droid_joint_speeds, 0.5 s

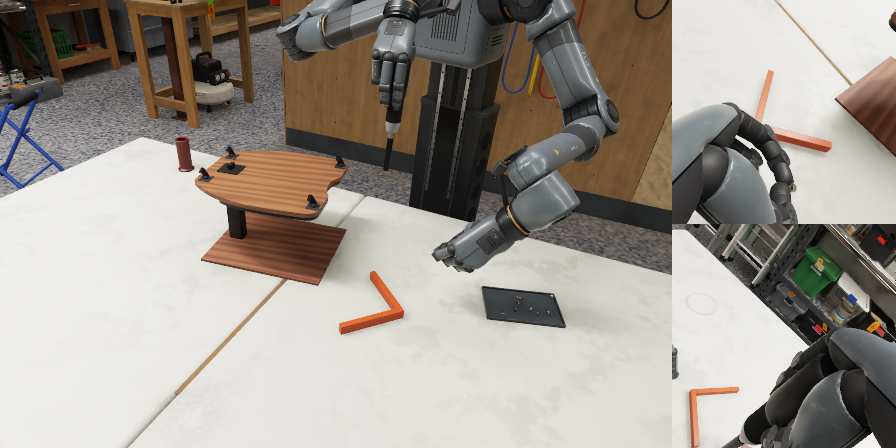R joints 63 14 -58 112 30 -98 66, 480 158 1137, 5 1 -100, 92 38 5, 19, tips 16 27 123, 25 64 125, 6 60 124, -14 43 56. L joints 0 40 1 95 77 -76 17, 481 310 873, -35 -67 -65, -92 9 39, 0, tips 17 -40 107, 24 -52 108, 6 -44 67, -13 -42 59. Torso joints 741. Base. Camera 1197 638 1406, -64 -55 -54, -66 75 2

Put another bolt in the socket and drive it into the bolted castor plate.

[0.00, 0.00, 0.00, 0.00, 0.00, 0.00, 0.00, 0.96, 0.000, 0.000, 0.000, 0.000, 0.000, 0.000, 0.000, 0.000, 0.000, 0.000, 0.000, 0.000, 0.25, -0.16, -0.01, -0.12, 0.40, -0.30, 0.38, 1.00, 0.000, 0.000, 0.000, 0.000, 0.000, 0.000, 0.000, 0.000, 0.000, 0.000, 0.000, 0.000, 0.000, 0.000, 0.000, 0.000]
